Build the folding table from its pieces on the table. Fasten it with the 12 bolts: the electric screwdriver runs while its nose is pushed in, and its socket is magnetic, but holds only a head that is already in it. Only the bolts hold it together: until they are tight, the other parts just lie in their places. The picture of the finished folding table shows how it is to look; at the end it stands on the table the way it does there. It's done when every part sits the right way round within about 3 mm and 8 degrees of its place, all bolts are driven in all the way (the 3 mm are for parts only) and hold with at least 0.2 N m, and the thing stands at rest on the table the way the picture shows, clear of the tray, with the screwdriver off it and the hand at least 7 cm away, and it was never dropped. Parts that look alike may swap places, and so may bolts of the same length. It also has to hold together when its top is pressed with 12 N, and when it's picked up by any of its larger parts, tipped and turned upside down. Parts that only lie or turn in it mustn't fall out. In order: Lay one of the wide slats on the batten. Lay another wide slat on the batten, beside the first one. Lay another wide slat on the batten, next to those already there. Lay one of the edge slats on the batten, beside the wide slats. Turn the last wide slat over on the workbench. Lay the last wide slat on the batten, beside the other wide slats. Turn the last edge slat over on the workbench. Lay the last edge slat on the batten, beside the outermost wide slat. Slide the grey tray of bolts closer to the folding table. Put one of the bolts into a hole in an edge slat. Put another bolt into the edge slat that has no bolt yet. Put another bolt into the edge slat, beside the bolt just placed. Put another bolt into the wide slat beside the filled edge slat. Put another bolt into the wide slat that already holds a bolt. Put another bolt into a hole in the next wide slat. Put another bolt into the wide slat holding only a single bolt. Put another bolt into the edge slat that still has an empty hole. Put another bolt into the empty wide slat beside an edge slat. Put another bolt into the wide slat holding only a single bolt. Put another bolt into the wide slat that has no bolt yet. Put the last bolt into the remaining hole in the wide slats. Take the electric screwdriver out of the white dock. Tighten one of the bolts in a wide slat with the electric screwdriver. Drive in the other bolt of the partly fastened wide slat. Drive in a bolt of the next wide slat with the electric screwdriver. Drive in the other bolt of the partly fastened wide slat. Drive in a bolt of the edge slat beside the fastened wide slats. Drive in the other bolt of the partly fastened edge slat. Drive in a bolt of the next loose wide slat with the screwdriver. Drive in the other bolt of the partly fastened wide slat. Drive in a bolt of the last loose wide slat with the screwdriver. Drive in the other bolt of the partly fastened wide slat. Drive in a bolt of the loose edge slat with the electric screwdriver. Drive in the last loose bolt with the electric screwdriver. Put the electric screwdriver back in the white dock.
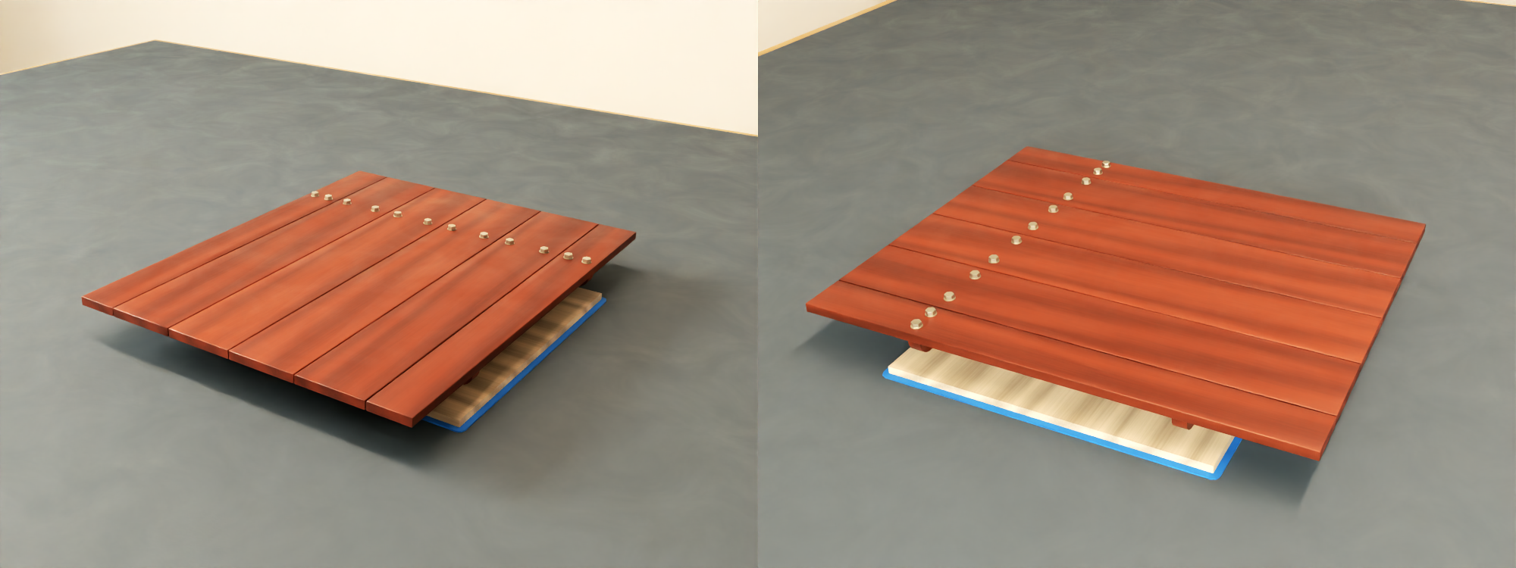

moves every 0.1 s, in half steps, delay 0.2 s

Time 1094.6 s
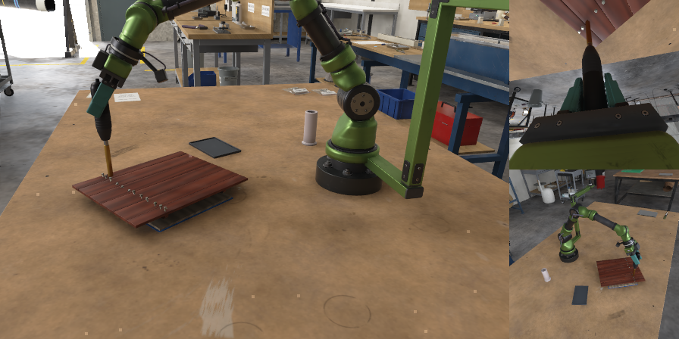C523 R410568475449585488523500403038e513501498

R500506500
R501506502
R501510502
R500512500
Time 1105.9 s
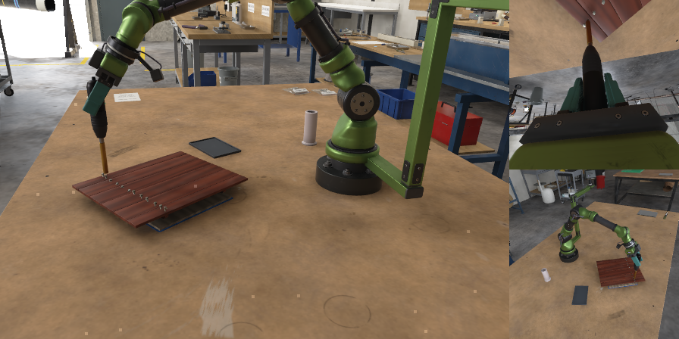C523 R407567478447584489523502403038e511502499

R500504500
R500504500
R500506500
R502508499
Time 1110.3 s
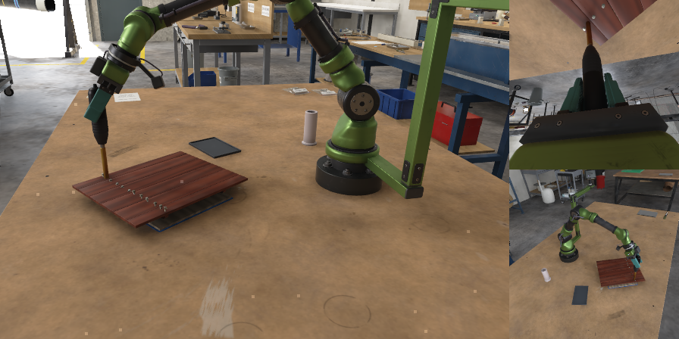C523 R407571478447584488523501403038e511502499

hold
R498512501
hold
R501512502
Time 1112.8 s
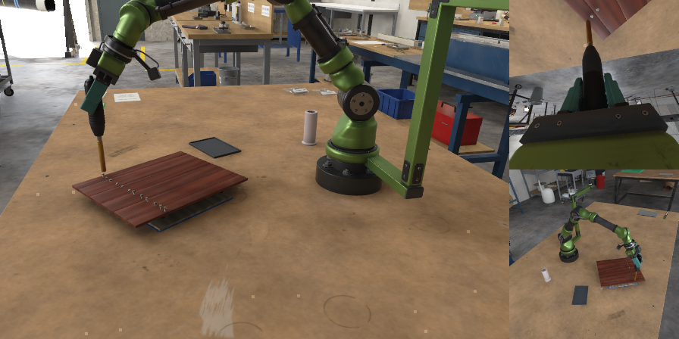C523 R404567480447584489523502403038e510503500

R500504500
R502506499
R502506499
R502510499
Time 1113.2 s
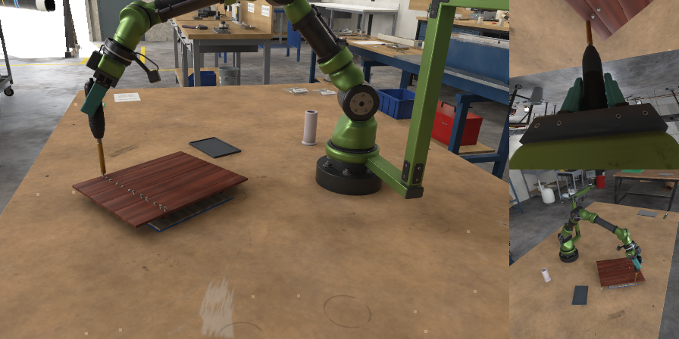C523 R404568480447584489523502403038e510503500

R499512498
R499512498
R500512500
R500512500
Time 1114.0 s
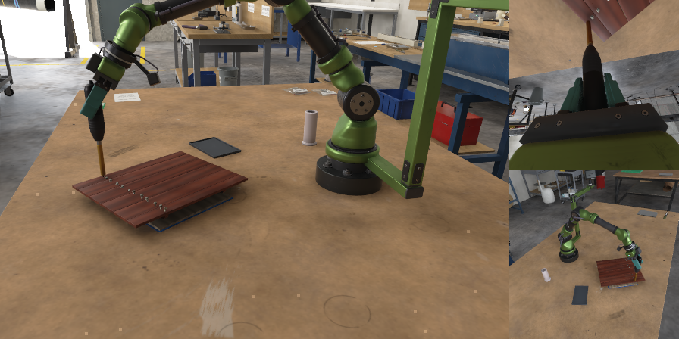C523 R404570480447584489523501403038e509504500

hold
hold
hold
hold
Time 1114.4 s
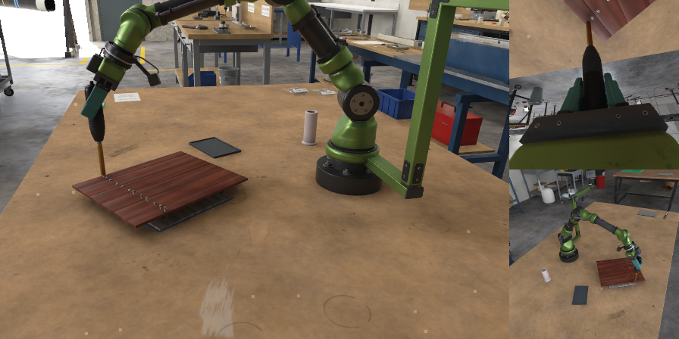C523 R404570480447584488523501403038e509503500

hold
hold
hold
R501512502
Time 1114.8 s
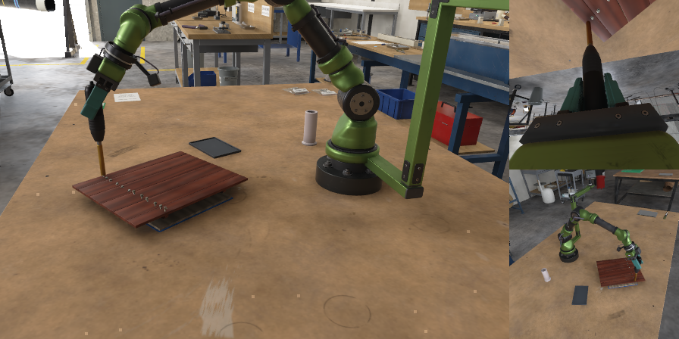C523 R404570480447584488523501403038e509503500

hold
hold
hold
R498512501
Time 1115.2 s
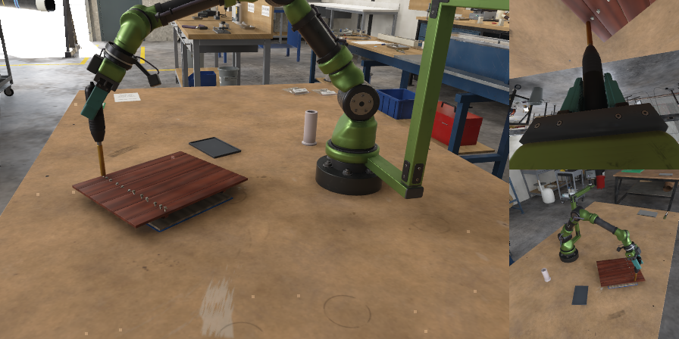C523 R404570480447584488523501403038e509503500

hold
hold
hold
R500512500
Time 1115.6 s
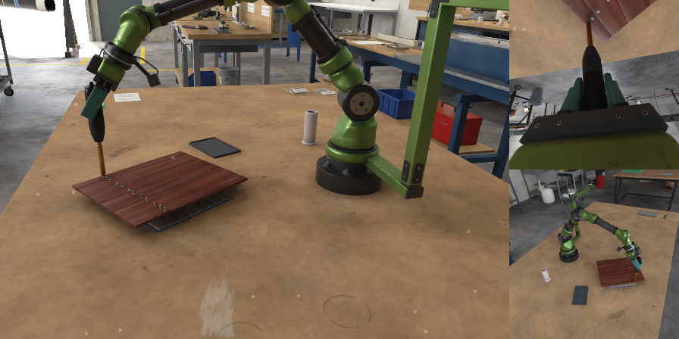C523 R404570480447584488523501403038e509504500

hold
hold
R501510502
hold
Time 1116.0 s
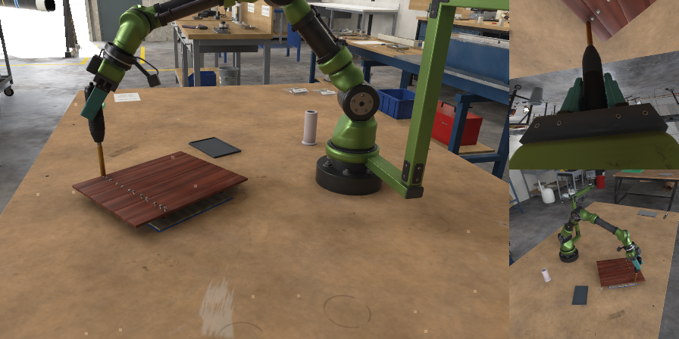C523 R404571480447584489523502403038e509504500

hold
hold
R500512500
hold
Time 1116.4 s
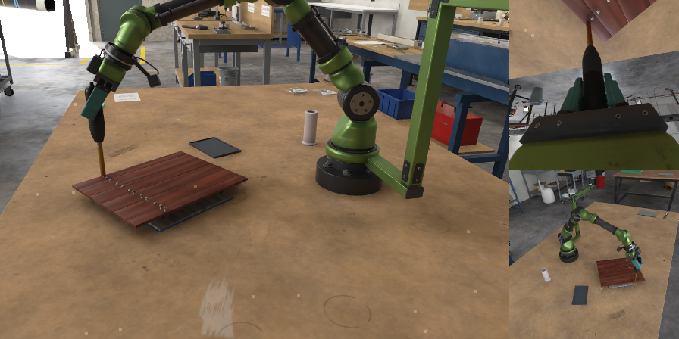C523 R404571480447584489523501403038e509504500

hold
hold
hold
hold
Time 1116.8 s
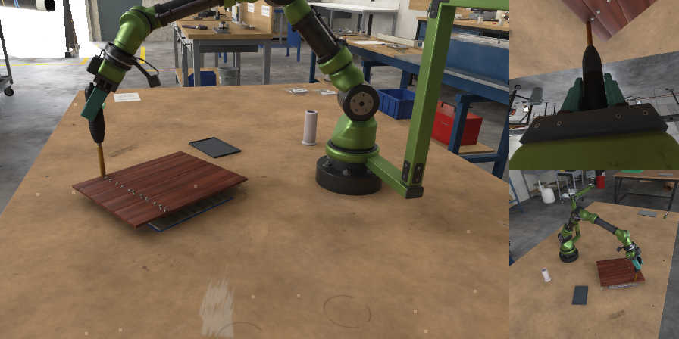C523 R404571480447584489523502403038e509504500

R501512502
hold
hold
hold
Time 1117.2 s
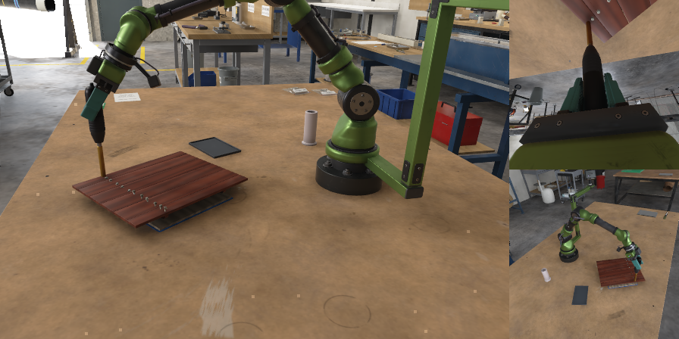C523 R404571480447584489523502403038e509504500

hold
hold
hold
hold
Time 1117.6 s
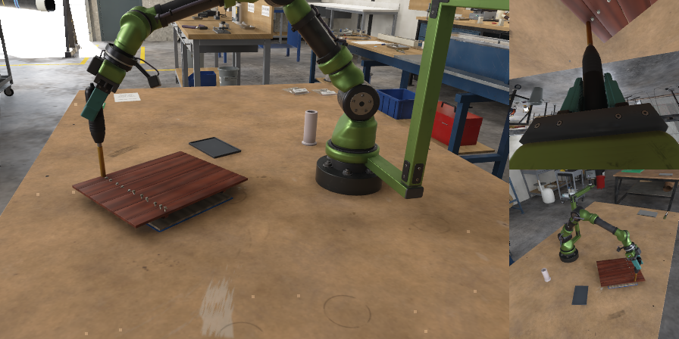C523 R404571480447584488524502403038e509504500

hold
hold
hold
hold
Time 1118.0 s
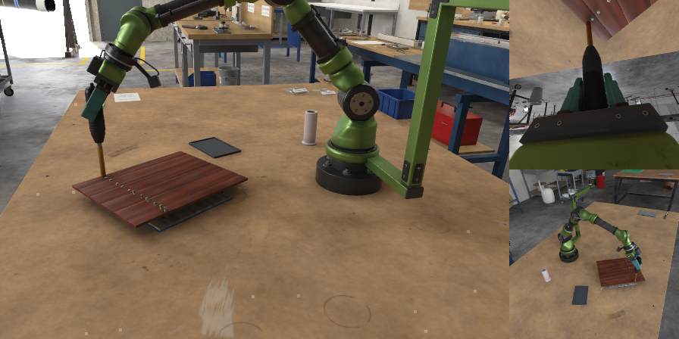C523 R404571480447584489523502403038e509504500

hold
hold
hold
hold
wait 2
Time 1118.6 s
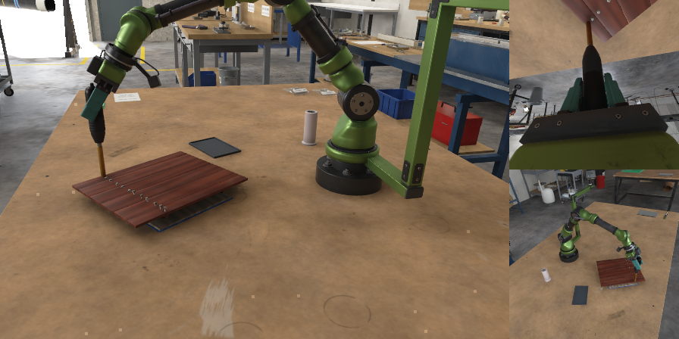C523 R404571480447584489523502403038e509504500

hold
hold
hold
hold
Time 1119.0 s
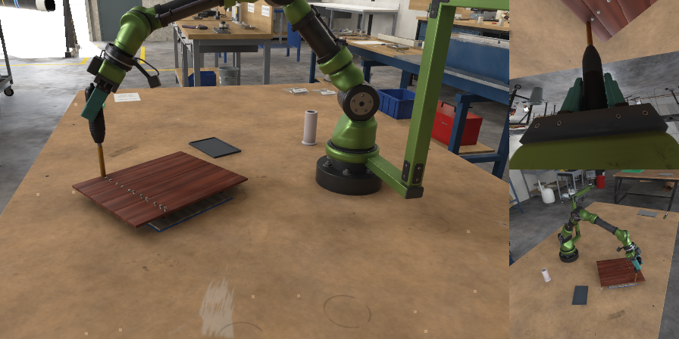C523 R404571480447584489523502403038e509504500

hold
hold
hold
hold
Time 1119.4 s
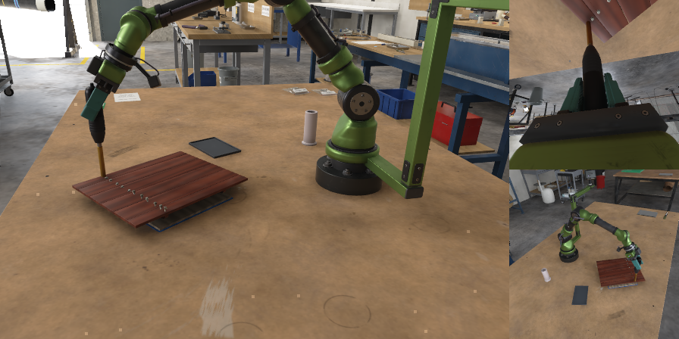C523 R404571480447584489523502403038e509504500

hold
hold
hold
hold
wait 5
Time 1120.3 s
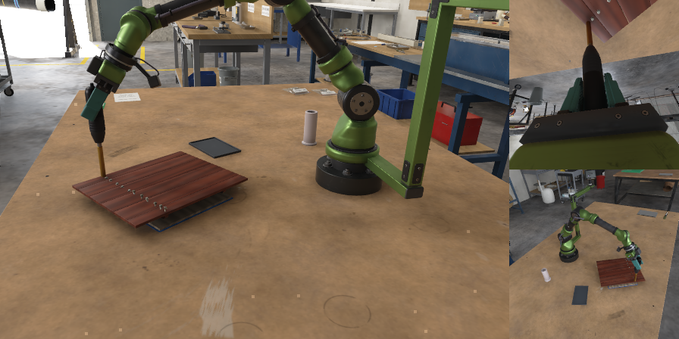C523 R404571480447584489523502403038e509504500

hold
hold
hold
hold
hold
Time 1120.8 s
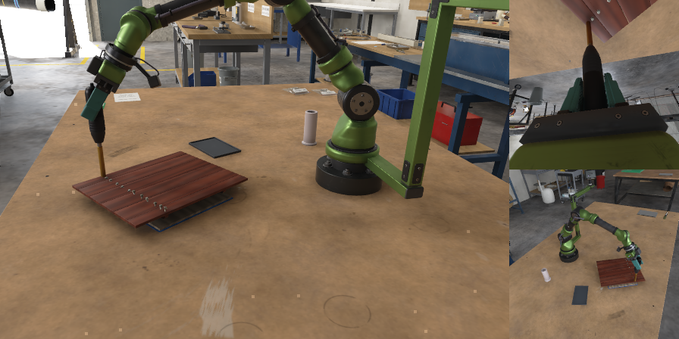C523 R404571480447584489523502403038e509504500

hold
hold
hold
hold
hold
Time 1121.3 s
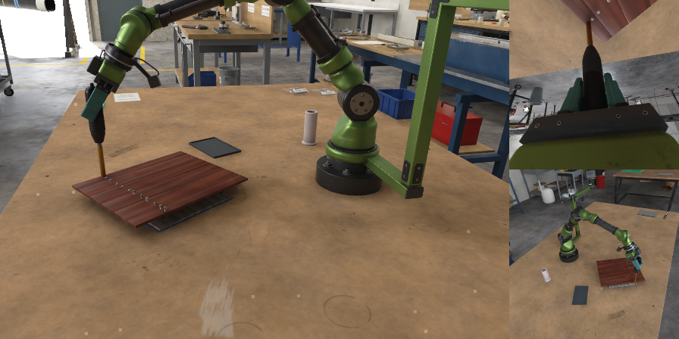C523 R404571480447584489523502403038e509504500

hold
hold
hold
hold
hold
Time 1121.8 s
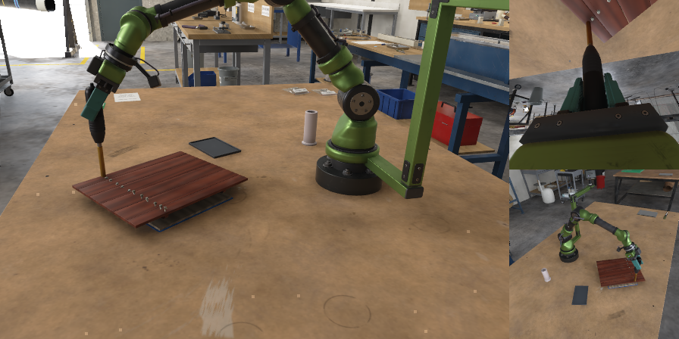C523 R404571480447584489523502403038e509504500

hold
hold
hold
hold
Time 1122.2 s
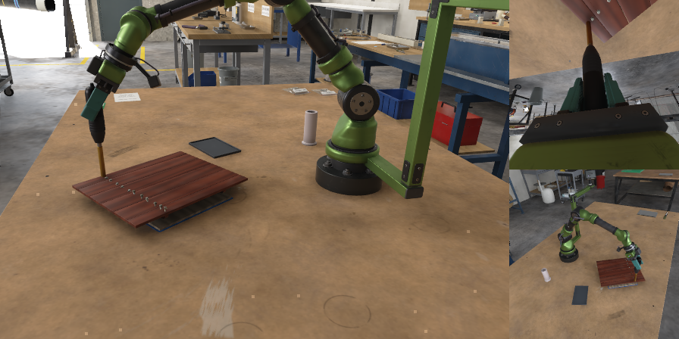C523 R404571480447584489523502403038e509504500

hold
hold
hold
hold
hold
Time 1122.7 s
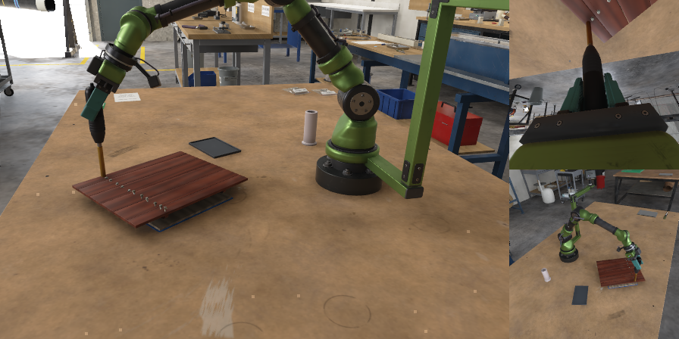C523 R404571480447584489523502403038e509504500

hold
hold
R501504502
R498492501
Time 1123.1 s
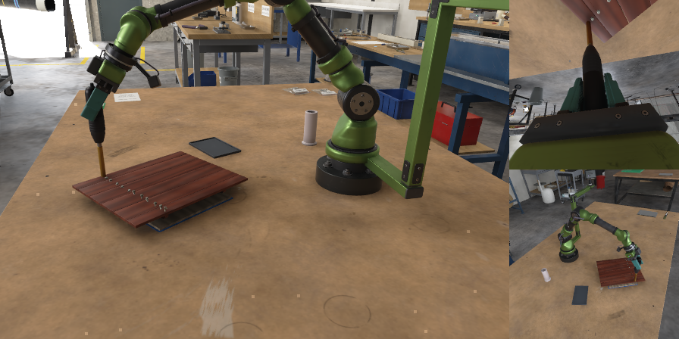C523 R404571480447584489523502403038e509504500

R500480500
R503470497
R517470486
R533486471
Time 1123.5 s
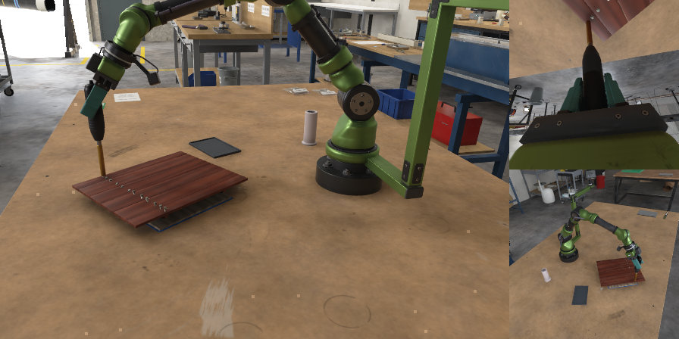C523 R404568480447584489523502403038e509504500

R544496459
R547500453
R550500454
R553498454
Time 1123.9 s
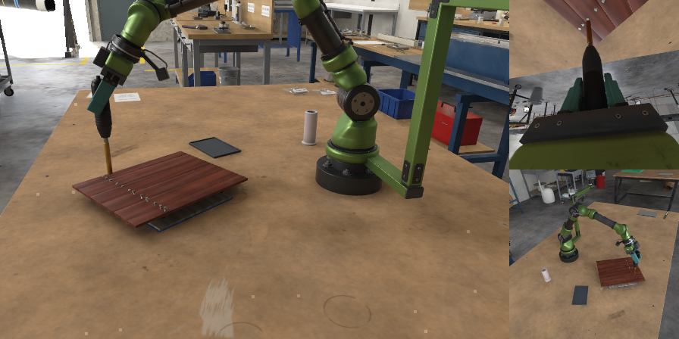C523 R412566473447584489523502403038e515500497

R553496454
R551498455
R545502463
R531504475
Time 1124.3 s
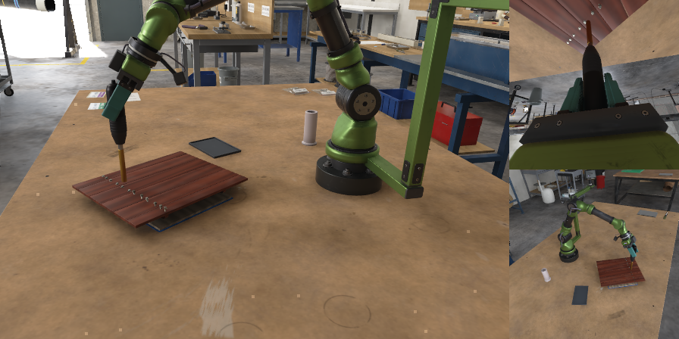C523 R423566463447584489523502403038e523495494

R517506486
R508506494
R500506497
R497506500
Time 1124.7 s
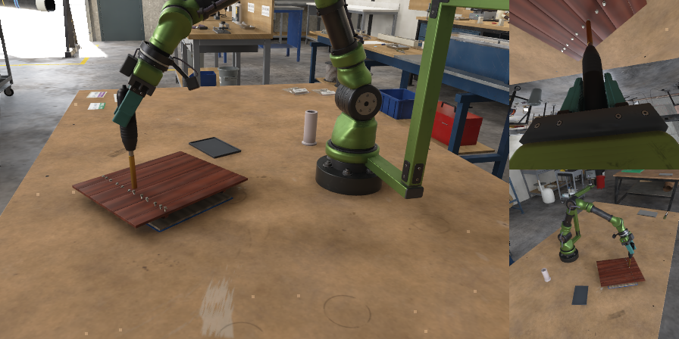C523 R429567458447584489523502403038e527493492

R498506501
R500506503
R501508502
R500506500
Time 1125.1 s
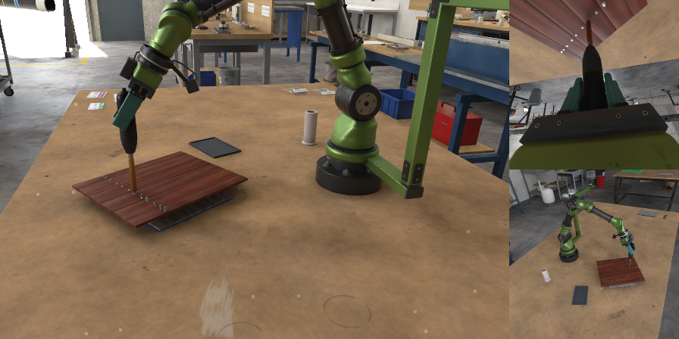C523 R428568458447584489523501403038e527493492

R501508502
R501510502
R501510502
R501510502
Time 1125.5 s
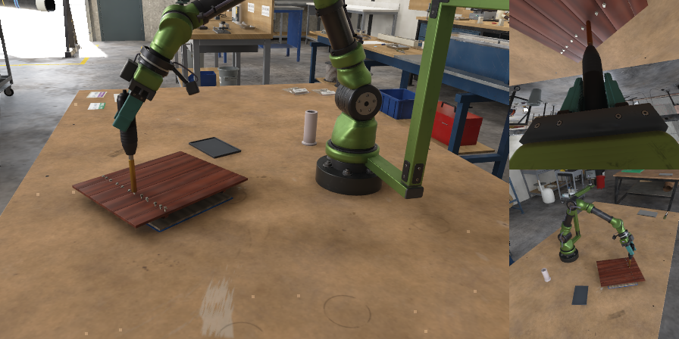C523 R428569458447584489523501403038e527493492

R501512502
hold
R500510500
hold
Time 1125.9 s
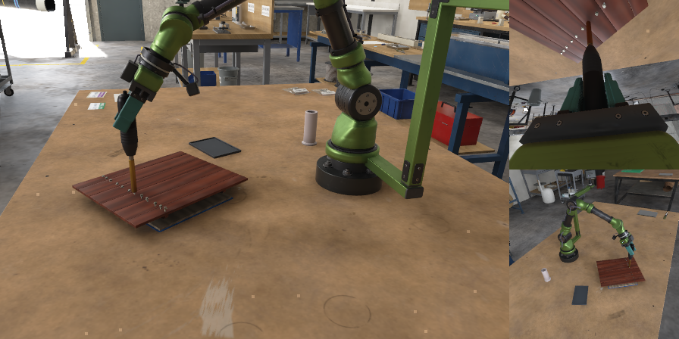C523 R428570458447584488523501403038e527493492

hold
hold
hold
hold
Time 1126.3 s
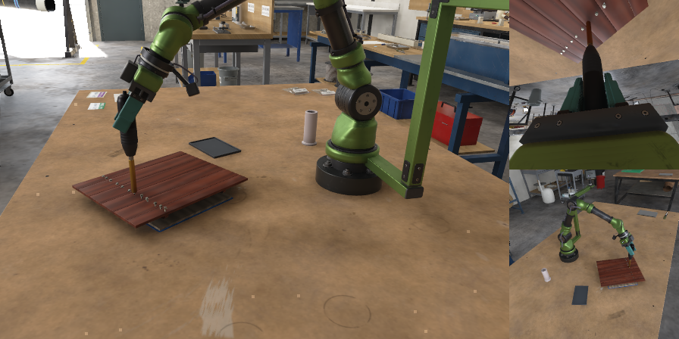C523 R428570458447584489523502403038e526493492

hold
R500510500
R500512500
hold
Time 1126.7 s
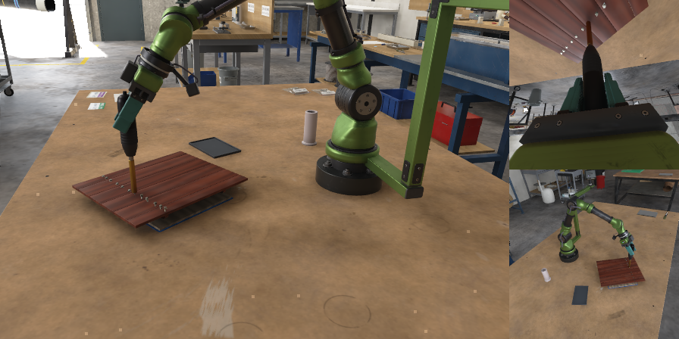C523 R428570458447584489523502403038e526493491

hold
hold
hold
R501512502
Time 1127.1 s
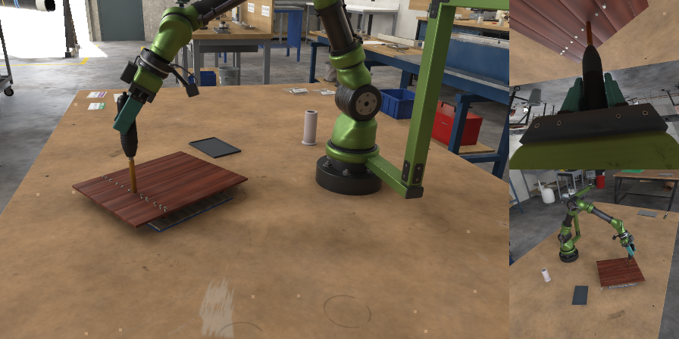C523 R428570458447584489523502403038e526494491

hold
R500510503
hold
hold
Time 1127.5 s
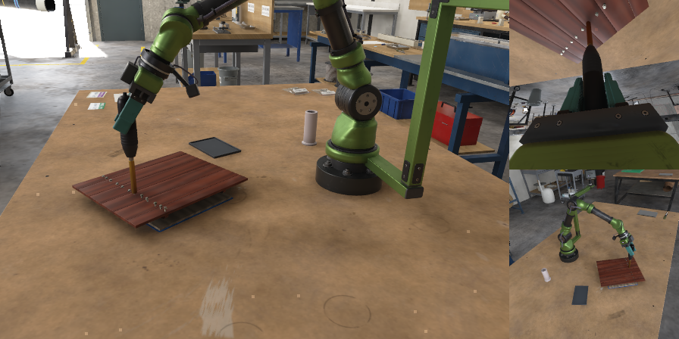C523 R428571458447584489523502403038e526494491

hold
hold
R501512502
hold
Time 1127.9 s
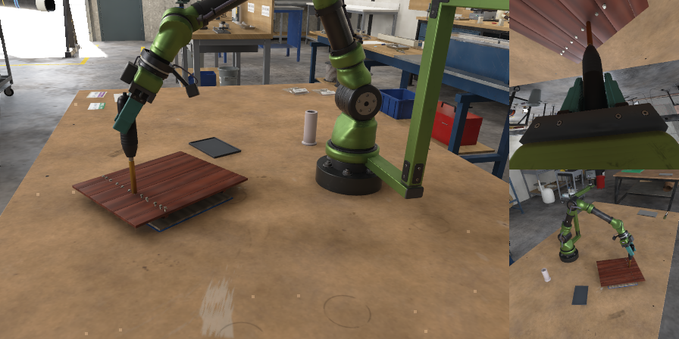C523 R428571458447584488523501403038e526494492

hold
R498510501
R498512501
hold
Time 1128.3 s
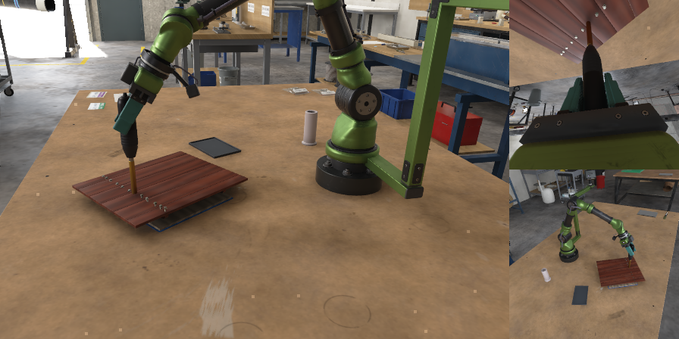C523 R428571458447584488523501403038e526494492

R501510502
hold
hold
hold
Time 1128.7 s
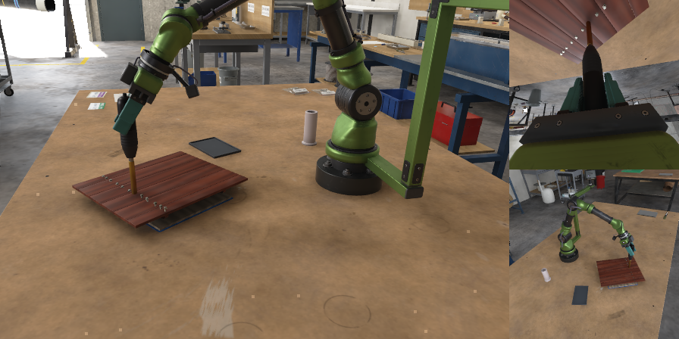C523 R428571458447584488523501403038e526494491

R500512503
hold
R498510501
R498510501
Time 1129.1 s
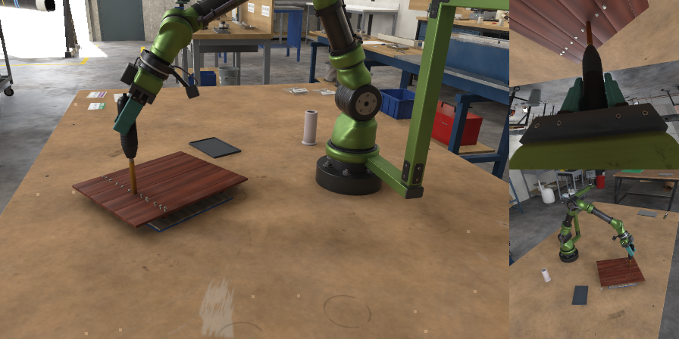C523 R428571458447584488523501403038e526494492

hold
hold
hold
hold
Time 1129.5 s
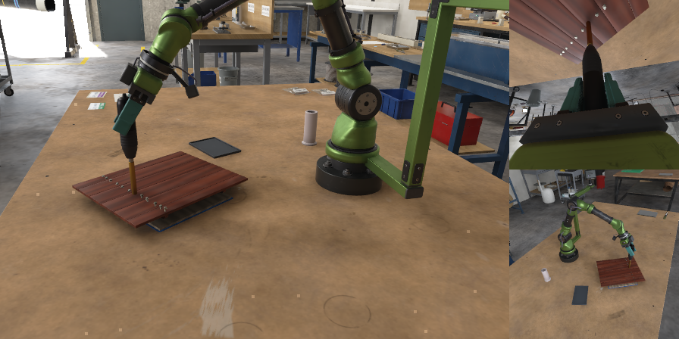C523 R428571458447584488524501403038e526494491

hold
R500510503
hold
hold
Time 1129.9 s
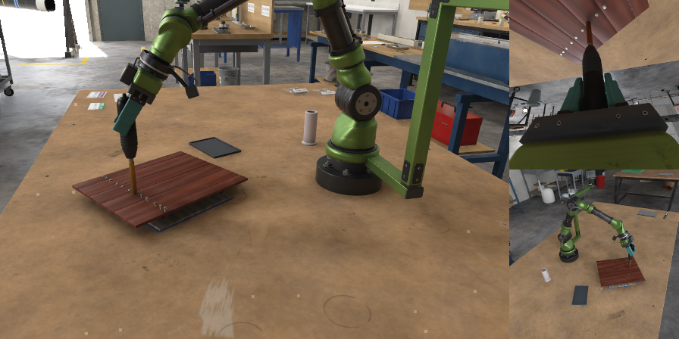C523 R428571458447584488523501403038e526494491

hold
hold
hold
hold
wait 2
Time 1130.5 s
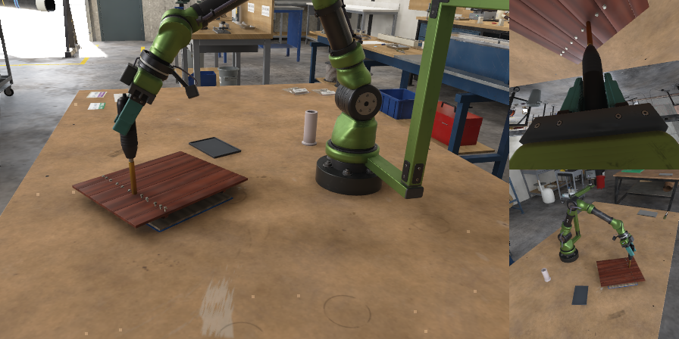C523 R428571458447584488523501403038e526494492

hold
hold
hold
hold
hold
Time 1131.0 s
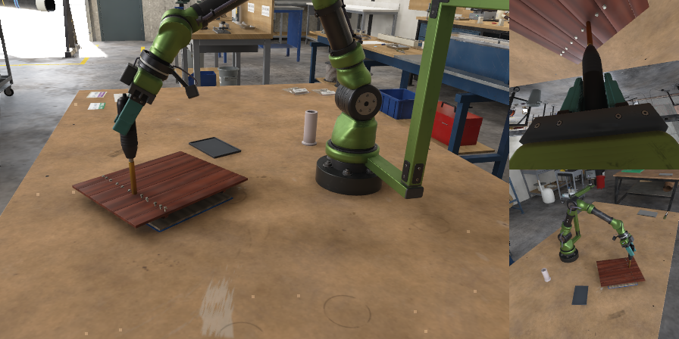C523 R428571458447584488523501403038e526494492

hold
R500506503
R500494503
R501480502
R509476492
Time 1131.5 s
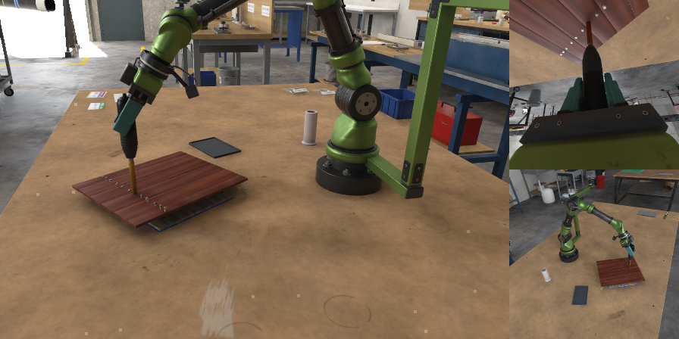C523 R428571458447584488523501403038e526494492

R519472482
R525488477
R525502480
R515506487
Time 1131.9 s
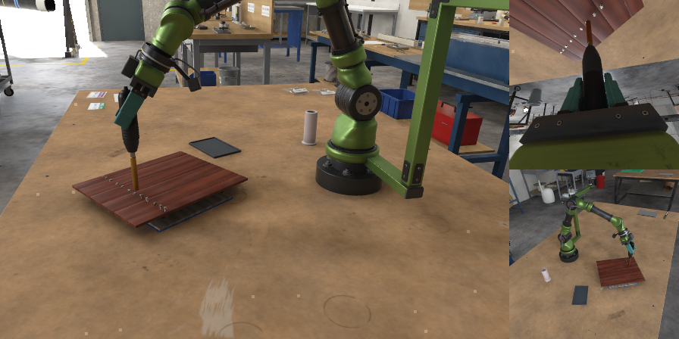C523 R430567457447584489523502403038e528493491

R506506495
R500506500
R499506498
R500506500
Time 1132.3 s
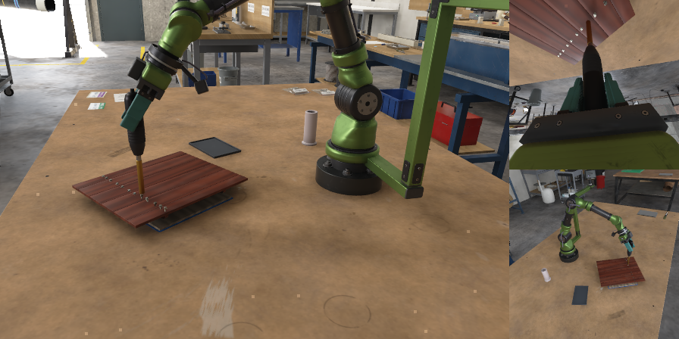C523 R434568454447584489523502403038e530492491

R500508500
R500508500
R500510500
R500512500
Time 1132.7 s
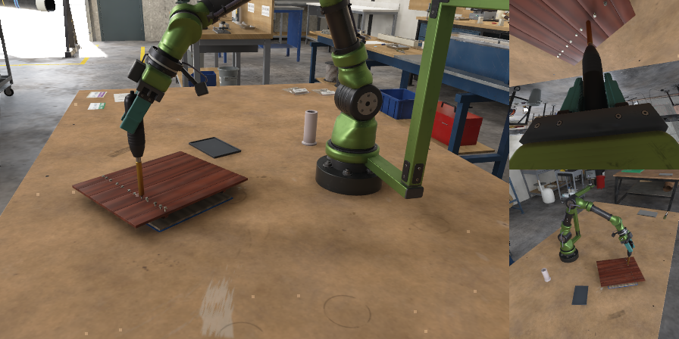C523 R433569454447584489523502403038e530492490

R500512500
R501512502
R501512502
R501512502
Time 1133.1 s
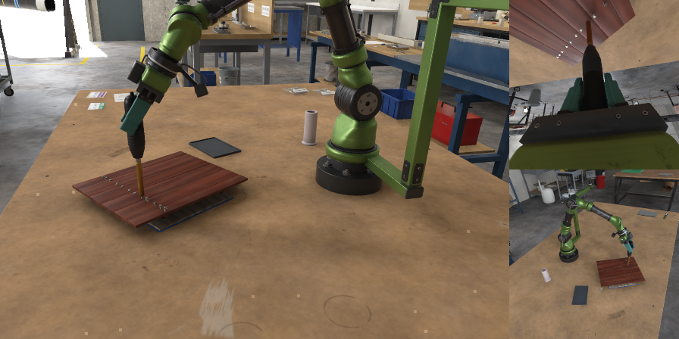C523 R433569453447584489523501403038e529492490

R502512499
hold
hold
hold
